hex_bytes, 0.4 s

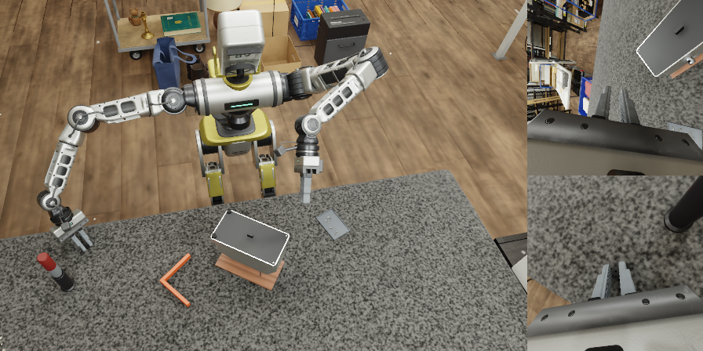R -592 1295 669, 38 87 -32, -64 0 -77, 15. L 143 948 644, -2 64 -77, -12 76 64, 16. Base. Camera 1316, 2 79 61, 100 -3 0

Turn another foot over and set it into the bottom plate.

9C96F269F9277E3920E85800800800800800800DA1800800800
